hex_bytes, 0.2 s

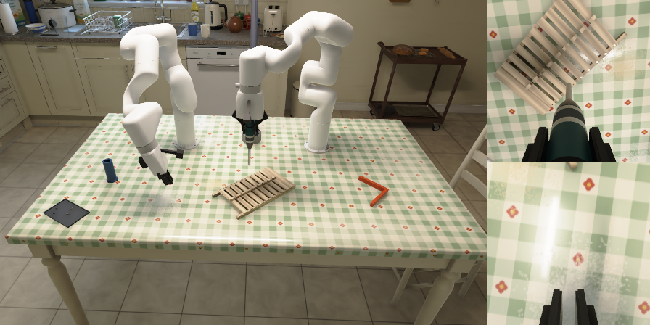R -294 783 1031, 31 95 4, 10 0 -99, 11. L 26 609 1121, 0 100 0, -99 0 12, 34. Camera 891, 0 57 82, 100 -1 0

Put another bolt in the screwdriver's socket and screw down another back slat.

5FA7E47587C7697910E058107BE86E8057FC989FEF
